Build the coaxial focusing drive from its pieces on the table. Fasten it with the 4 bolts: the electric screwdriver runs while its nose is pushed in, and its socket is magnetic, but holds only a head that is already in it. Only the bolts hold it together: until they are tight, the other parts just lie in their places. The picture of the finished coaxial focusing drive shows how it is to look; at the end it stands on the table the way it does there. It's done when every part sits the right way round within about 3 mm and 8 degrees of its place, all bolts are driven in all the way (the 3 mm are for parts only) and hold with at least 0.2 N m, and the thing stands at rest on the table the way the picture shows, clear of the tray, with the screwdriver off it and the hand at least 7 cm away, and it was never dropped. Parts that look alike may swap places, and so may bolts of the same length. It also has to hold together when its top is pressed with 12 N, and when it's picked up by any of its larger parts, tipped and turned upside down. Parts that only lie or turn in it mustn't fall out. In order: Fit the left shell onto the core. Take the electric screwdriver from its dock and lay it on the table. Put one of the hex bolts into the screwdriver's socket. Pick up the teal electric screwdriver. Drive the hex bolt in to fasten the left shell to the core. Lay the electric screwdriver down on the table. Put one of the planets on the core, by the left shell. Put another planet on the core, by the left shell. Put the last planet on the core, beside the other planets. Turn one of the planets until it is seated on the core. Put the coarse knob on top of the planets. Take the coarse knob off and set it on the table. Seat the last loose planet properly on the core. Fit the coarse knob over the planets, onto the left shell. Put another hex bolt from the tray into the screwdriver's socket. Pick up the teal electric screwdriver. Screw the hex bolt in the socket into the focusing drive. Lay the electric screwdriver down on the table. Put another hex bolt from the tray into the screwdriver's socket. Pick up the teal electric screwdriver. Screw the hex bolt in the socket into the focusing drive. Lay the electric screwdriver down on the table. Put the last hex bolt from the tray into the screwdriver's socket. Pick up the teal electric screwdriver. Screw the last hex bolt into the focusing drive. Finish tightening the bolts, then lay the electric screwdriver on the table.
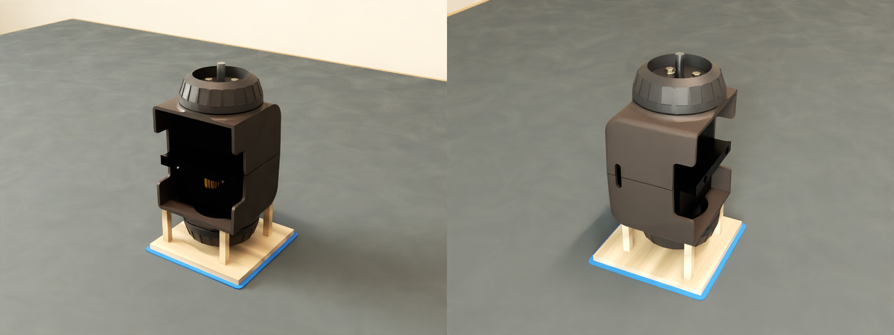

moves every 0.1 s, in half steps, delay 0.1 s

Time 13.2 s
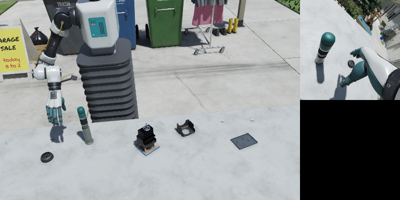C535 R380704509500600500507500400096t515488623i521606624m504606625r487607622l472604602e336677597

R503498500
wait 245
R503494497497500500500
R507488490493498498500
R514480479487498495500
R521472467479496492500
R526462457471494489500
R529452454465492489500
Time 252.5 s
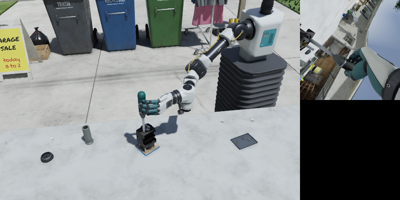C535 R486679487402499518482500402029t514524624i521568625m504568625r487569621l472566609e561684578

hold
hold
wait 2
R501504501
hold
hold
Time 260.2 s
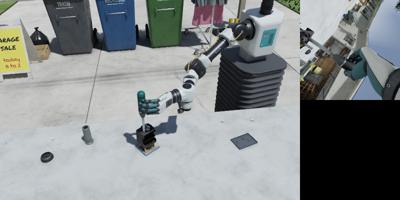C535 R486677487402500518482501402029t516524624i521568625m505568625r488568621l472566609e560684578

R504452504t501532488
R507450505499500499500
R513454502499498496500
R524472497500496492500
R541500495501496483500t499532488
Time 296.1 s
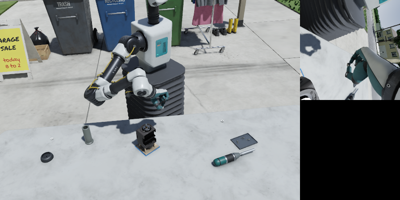C535 R510705517540591486534500594004t518533607i518559608m506545565r490542558l479541553e423690534

Rt499503498
hold
hold
hold
hold
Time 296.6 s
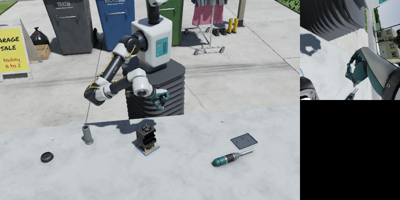C535 R510705517540591486534500594004t517533607i518559608m506545565r490542558l479541553e422690534

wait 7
R496496493
R487496477
R474494454
R462492429
R451490412
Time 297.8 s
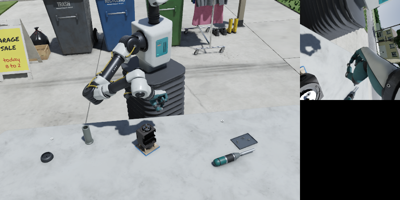C535 R508705513540591486534500594004t517533607i518559608m506545565r490542558l479541553e420686534

R447490402501500501500
R451490414501500501500
R463492433
R475498458
R488508478
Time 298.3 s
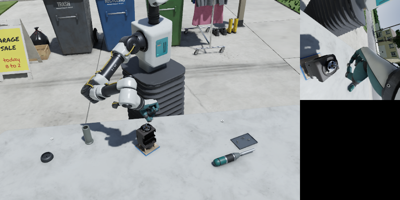C535 R497703493540591487534499594004t517533607i518559608m506545565r490542558l479541553e421682529

R496510493
Rt501503498
hold
hold
hold
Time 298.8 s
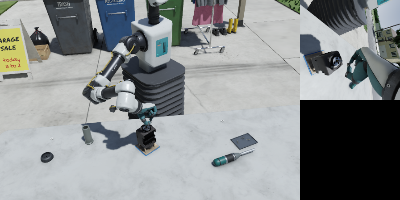C535 R495705489539591487534499594004t518533607i518559608m506545565r490542558l479541553e423683529

hold
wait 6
Rt499503498
hold
hold
hold
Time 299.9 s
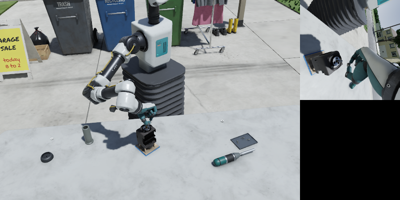C535 R495705489539591486534499594004t518533606i518559608m506545565r490542558l479541553e423683529

hold
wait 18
Rt500502499
hold
hold
hold
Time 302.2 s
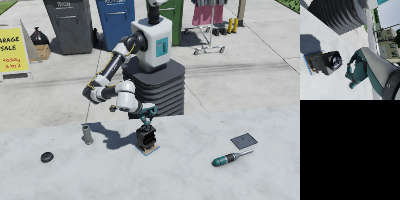C535 R495705489539591486534499594004t517533607i518559608m506545565r490542558l479541553e423683529

R500498503t500503498
R495508507
R493520510499500499500
R493530510
R494536505
R498534504
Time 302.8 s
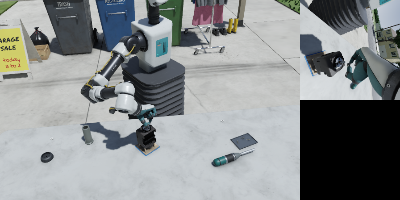C535 R494709490540591486534499594004t517533607i518559608m506545565r490542558l479541553e420682531

R500528503
R500514503499500501500
hold
hold
hold
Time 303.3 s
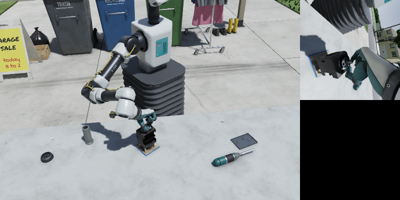C535 R493715490540591486534500594004t517533607i518559608m506545565r490542558l479541553e420685533

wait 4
R503498503
R503500503
R501502501
hold
R500502503
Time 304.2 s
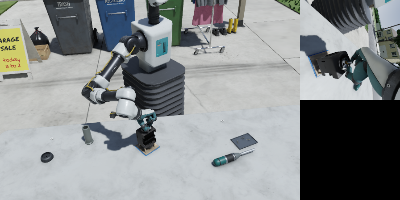C535 R493715490539591486534500594004t517533607i518559608m506545565r490542558l479541553e421685533

R500496503
hold
R501496501
hold
hold
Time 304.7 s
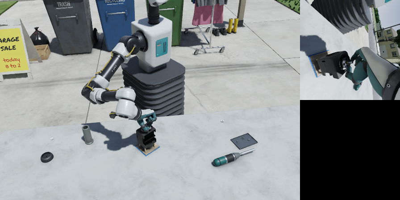C535 R493715490539591486534500594004t517533606i518559608m506545565r490542558l479541553e420685533

hold
hold
hold
hold
hold
R497496503
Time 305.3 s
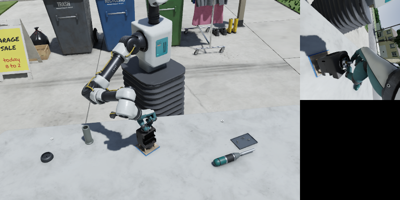C535 R493715490539591486534500594004t517533606i518559608m506545565r490542558l479541553e421685533

R496496504
R494496503
hold
R498498504
R500498506
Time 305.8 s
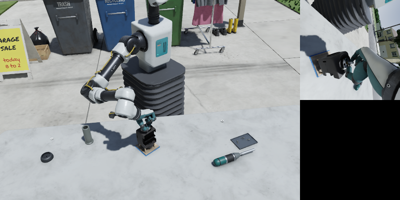C535 R492715490539591486534500594004t517533606i518559608m506545565r490542558l479541553e419684533

R500496506
R498496504
hold
Rt501503499
R500496503499502501500
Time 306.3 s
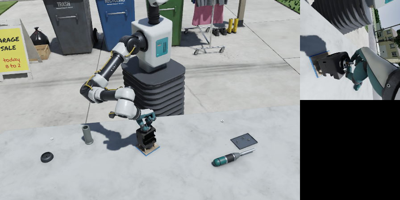C535 R492715491539591486534500594004t517533607i518559608m506545565r490542558l479541553e419683533

hold
hold
Rt501503498
hold
hold
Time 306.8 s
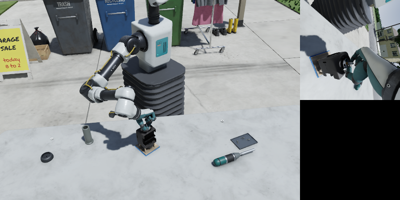C535 R492715491539591485535501594004t517533607i518559608m506545565r490542558l479541553e418683533

hold
R500498503
R500498503499498499500t500501499i500499499
R500498503500498497500t500499500i500501500
R507498499t500497501i500503500
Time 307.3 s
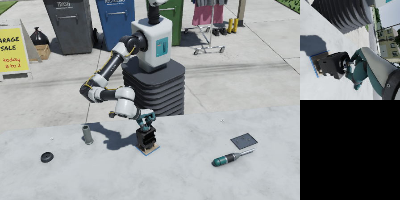C535 R492715491539591485534501594004t517533606i518559608m506545565r490542558l479541553e418683533

R517498495t500495500i499504500
R523498490t500498500i499504500m500500501r500500501l500500501
R520498484m500499505r500500503l500500502
R514500479m500500506r500499505l500499504
R504500478m500500506r500499505l500499504
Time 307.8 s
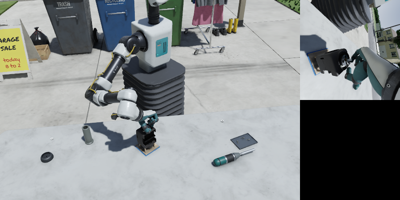C535 R496716488540590486534500594009t517530607i518564608m506544568r490542560l479541554e424688532

R496498484m500499503r500499504l500499504
R492496494m500499503r500499503
R493496501m500500502
R494498505
hold
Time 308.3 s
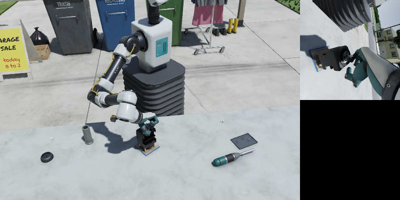C535 R495716485540590485534500594009t517530607i518564608m506543574r490540565l479539559e427690531

hold
R499496501
R497496500
hold
hold
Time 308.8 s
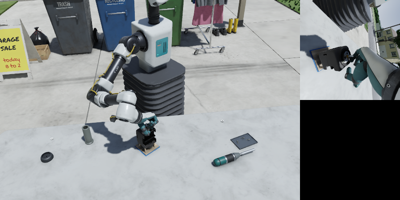C535 R494716485540590485534500594009t517530607i517565608m506544574r490540566l479539559e427689531

R504496502
R507496502i500499499
R507496502
R504496502
hold
